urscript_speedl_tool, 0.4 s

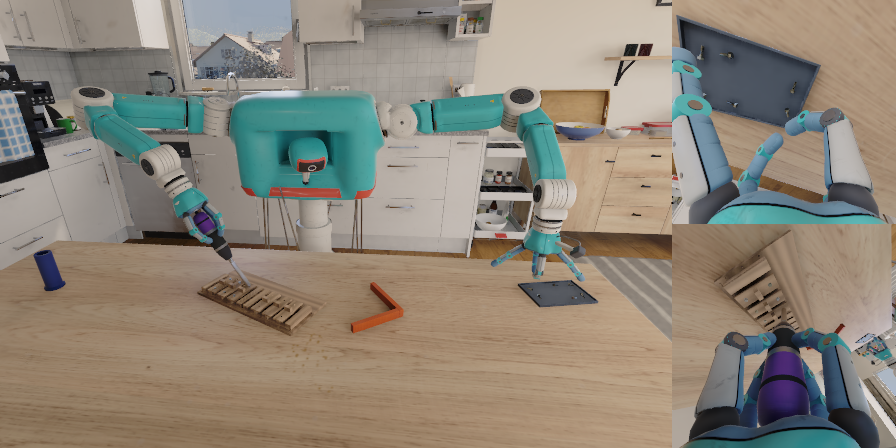R -312 380 815, 51 84 -17, 82 -54 -19, 29, tips 0 -21 123, 20 0 122, 0 21 122, -21 0 122. L 490 488 782, 0 100 0, -39 0 -92, 8, tips 0 11 111, 96 0 108, 0 -11 111, -97 0 108. Base. Camera 535, -1 40 92, 100 2 0

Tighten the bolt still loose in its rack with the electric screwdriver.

speedl(in_tool([0.000, 0.000, 0.000, 0.00, 0.00, 0.00]), a=5) # right
rq_move(227) # right
set_thumb([0.000, 0.000, 0.000]) # right
set_index([0.000, 0.000, 0.000]) # right
set_middle([0.000, 0.000, 0.000]) # right
set_ring([0.000, 0.000, 0.000]) # right
speedl(in_tool([0.000, 0.000, 0.000, 0.00, 0.00, 0.00]), a=5) # left
rq_move(238) # left
set_thumb([0.000, 0.000, 0.000]) # left
set_index([0.000, 0.000, 0.000]) # left
set_middle([0.000, 0.000, 0.000]) # left
set_ring([0.000, 0.000, 0.000]) # left
set_base([0.000, 0.000, 0.000])
